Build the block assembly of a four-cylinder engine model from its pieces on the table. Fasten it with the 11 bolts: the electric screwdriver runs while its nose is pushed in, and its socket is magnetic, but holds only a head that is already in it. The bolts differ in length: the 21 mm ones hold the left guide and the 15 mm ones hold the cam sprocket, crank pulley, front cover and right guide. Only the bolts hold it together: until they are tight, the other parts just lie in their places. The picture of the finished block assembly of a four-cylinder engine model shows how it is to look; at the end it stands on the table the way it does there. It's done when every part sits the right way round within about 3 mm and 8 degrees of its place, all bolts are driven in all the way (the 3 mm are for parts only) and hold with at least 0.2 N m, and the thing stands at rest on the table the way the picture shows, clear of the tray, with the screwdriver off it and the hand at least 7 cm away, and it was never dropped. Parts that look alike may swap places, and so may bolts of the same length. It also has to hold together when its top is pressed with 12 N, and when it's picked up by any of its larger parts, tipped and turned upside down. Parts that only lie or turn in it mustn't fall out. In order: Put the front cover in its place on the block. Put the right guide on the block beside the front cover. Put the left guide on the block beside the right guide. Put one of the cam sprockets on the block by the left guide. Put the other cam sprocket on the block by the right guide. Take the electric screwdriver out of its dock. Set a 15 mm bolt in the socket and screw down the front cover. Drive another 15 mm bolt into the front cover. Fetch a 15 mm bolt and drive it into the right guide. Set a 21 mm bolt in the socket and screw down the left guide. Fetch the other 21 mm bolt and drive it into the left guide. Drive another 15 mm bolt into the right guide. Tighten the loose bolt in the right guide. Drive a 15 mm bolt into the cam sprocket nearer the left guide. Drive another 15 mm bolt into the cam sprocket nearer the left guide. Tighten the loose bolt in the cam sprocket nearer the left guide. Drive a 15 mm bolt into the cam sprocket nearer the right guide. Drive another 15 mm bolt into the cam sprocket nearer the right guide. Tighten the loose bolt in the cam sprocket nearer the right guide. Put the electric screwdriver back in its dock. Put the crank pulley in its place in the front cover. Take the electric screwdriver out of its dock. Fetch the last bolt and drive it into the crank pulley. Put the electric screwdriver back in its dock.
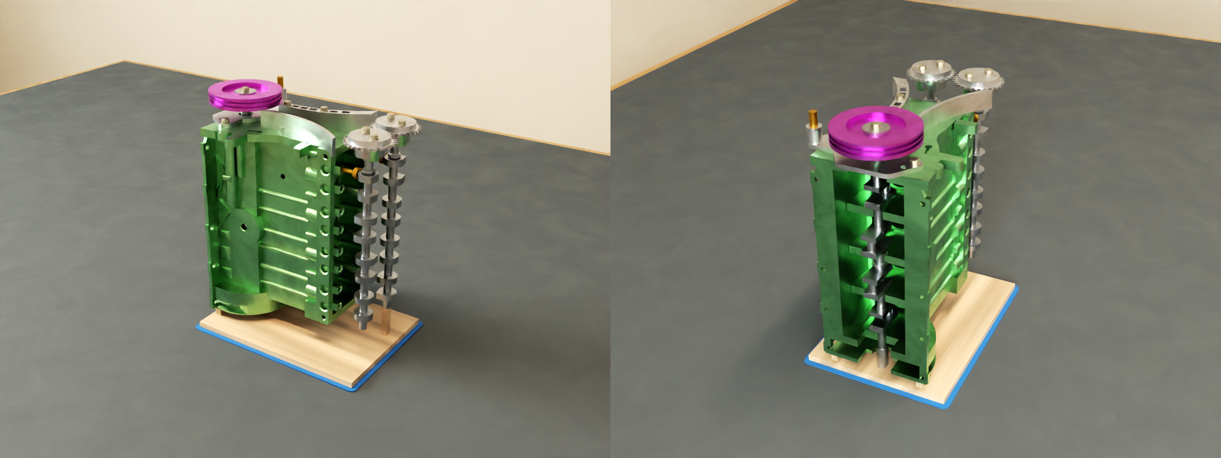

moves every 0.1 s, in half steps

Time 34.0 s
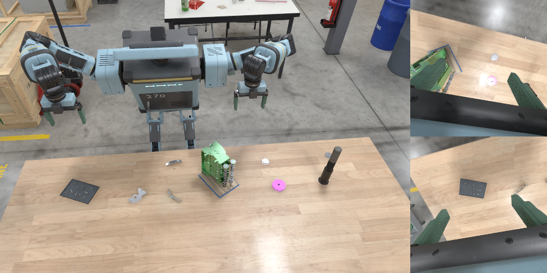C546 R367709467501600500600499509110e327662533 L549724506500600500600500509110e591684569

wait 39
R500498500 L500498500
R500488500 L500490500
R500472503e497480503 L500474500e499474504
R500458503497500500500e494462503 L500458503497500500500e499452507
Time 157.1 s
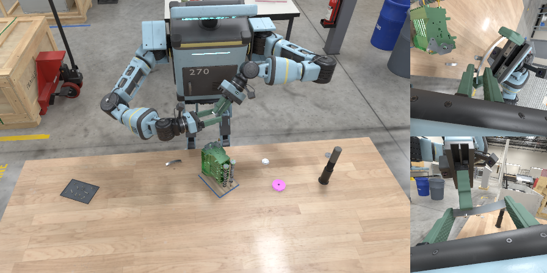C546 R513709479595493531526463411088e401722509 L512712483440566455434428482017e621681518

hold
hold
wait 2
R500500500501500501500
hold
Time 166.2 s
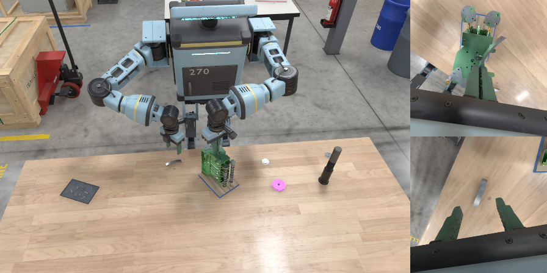C546 R463776491500600500576500435060e390703508 L512747465500600500417500444003e580682500

L501512501
L501516501501498501500
L500522500
L499522499500500500500
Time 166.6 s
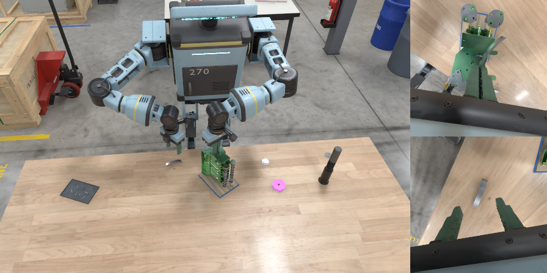C546 R463776491500600500576500435060e390703508 L512750466500600501417500444003e580685500

L499518499
L500514500
L501510501
L501506501
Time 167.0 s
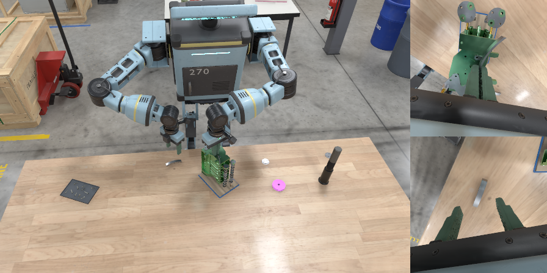C546 R463776491500600500576500435060e390703508 L512753466500600500417500444003e580686499

L500506500
hold
hold
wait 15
L500506500500500500514
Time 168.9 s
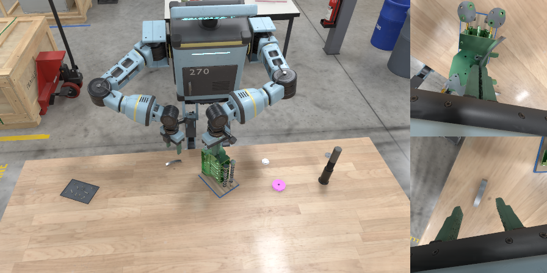C546 R463776491500600500576500435060e390703508 L512753466500600500417500444003e580686499

L500506500500500500508
hold
hold
hold
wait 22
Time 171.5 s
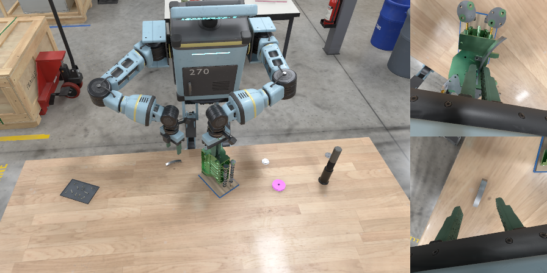C546 R463776491500600500576500435060e390703508 L512754466500600500417500444011e580687499

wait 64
R500502500500500500470
R499510499500508500500 L500496500
R499520499500520500500 L500488500
R498534496499538499500 L500474500
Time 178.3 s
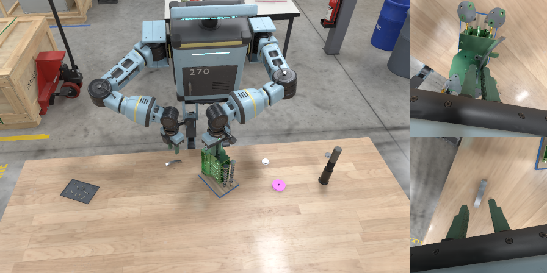C546 R463778491500600500572500430030e390704509 L512753466500600500417500444011e580686499

R498546493499552499500 L503462500
R494556495500556500500 L514452502500502500500
R494556495500552500500 L530450506500506500500
R496550496500536500500 L553456511500510500500
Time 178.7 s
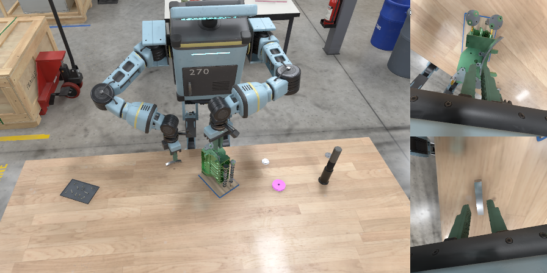C546 R462789490500600500539500408030e391711510 L515743466500600500416500446011e584681500

R499542499499520499500 L571468517500512500500
R500534500 L586472519500514500500
R500528500 L594476522503516500500
R501518501500500500500 L598478520503518500500
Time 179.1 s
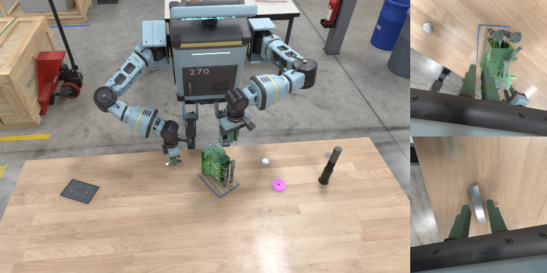C546 R461797489501600500531499405030e392715511 L532737470500600500411500455011e601677506

R500512500 L600480519500518500500e584486545
Re503496494 L600478519500518500500
L598480520501518499500
L597480522501516499500
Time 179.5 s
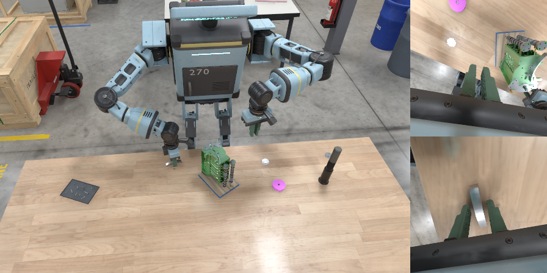C546 R462798489501600500531499405030e393715510 L554732474500600500405500467011e619676517

L594480519500516500500
L586480516500516500500
L574484514501514499500
L554488509501510499500
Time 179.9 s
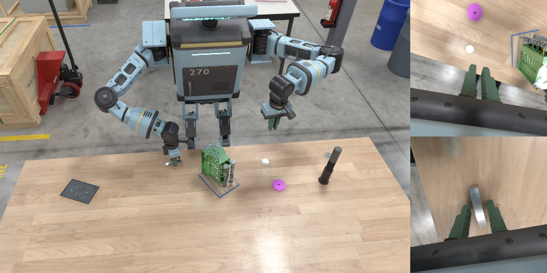C546 R462798489501600500531499405030e393715511 L573728478500600500402500479011e631676529

L533494506
L516498504500502500500
hold
hold
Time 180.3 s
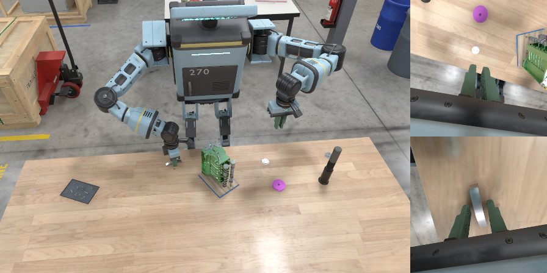C546 R461798489501600500531499405030e393715511 L577727479499600500402500481011e634676532

hold
hold
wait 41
R500500500500500500470
hold
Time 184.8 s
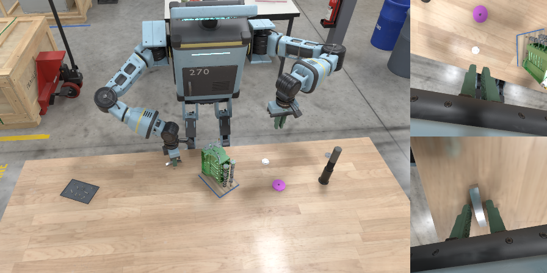C546 R461798489501600500531499405020e393715511 L577727479500600500402500481011e634676532

hold
hold
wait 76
L500500500500500500513
R500494500 L496498499499506499500
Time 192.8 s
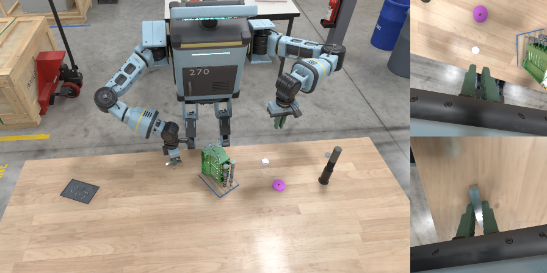C546 R461798489501600500531499405014e393715511 L577727479500600500402500481013e634676532

R500486500 L490494496497516500500
R501472499500502500500 L479488494490530502500e496490496
R506458500504506498500 L466484493486546503500
R515442498511514497500 L454478490482560502500
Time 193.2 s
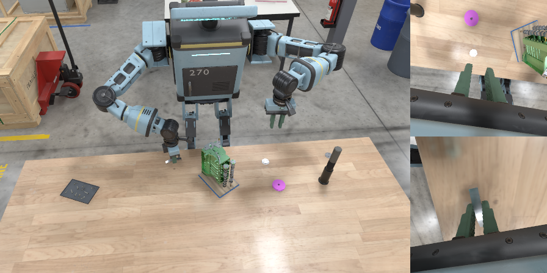C546 R462793489501600501529500404014e391713510 L573725478498600494400498503024e633675531

R528430496518522495500 L446472488479570502500
R541426494524532492500 L443474488479574502500
R548422492529538489500 L442476490479574502500e488492489
R551418492533542487500 L442474490478574504500
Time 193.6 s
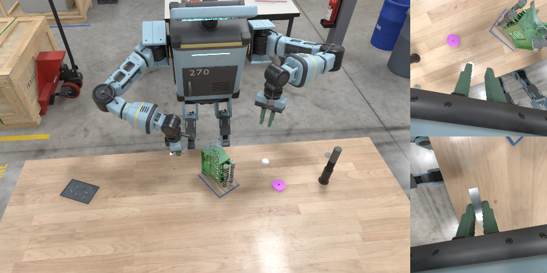C546 R468779488507599514511513401014e394709506 L562720476492598483412501548024e630674528

R552416494533544487500 L442470492478574504500
R553418492532544489500 L442474492479574502500
R556414489531544487500 L442470490479576502500
R556414489532544486500e516482485 L442472490479576502500
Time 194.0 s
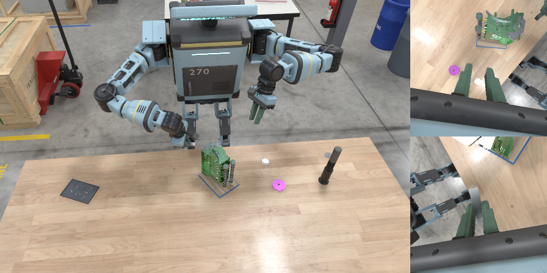C546 R481758487526590534478540411014e399705503 L548713474476594475457513590024e627674525

R555414491533542487500 L442472492478576504500
R556414489533542487500 L442472495478576504500e482502484
R558416488533544487500 L446472496479574502500
R556412486532544486500 L443472499479574502500
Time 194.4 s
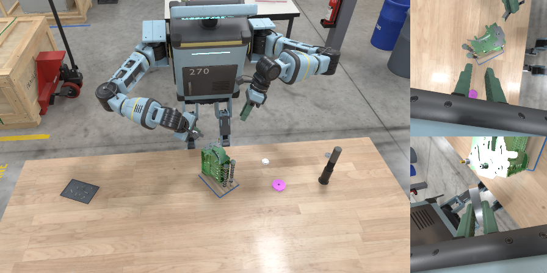C546 R494739484546577543457562434014e402702500 L535707472461589478511528595024e623674521

R552416488532544486500 L442476501478576504500
R552414485531544487500 L446474499480570504500
R555412485532544489500 L453476500482562502500
R552418485531540487500 L465482500485548502500
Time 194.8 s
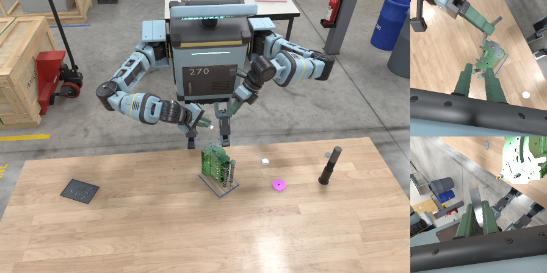C546 R505720481567562541447578468014e404699499 L524701473450586489555541572024e616676515

R543430486526534489500 L479490499490530502500
R532446489521526492500 L489496498496516502500
R521466492513518495500
R511484497506510497500 L500500500
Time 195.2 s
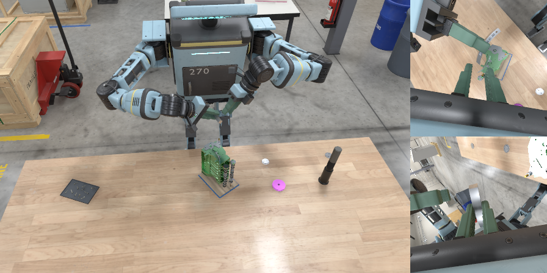C546 R512709479578552536448585491014e405697498 L521700472448585493565545562024e613677513

L500500500500500500500
hold
L500500500
hold
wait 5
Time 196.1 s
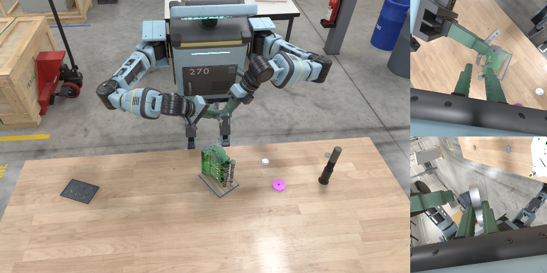C546 R513708479579551535448585492014e405697498 L521700472448585493565545562024e613677513

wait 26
L497504500
L492510500
L486518501499500501500e496502496
L480526498
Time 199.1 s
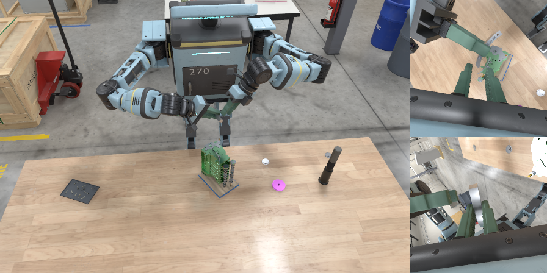C546 R513708479579551535448585492014e405697498 L519702472448585492565545561024e613678512

L479528497
L480528498
L486522498
L492514500
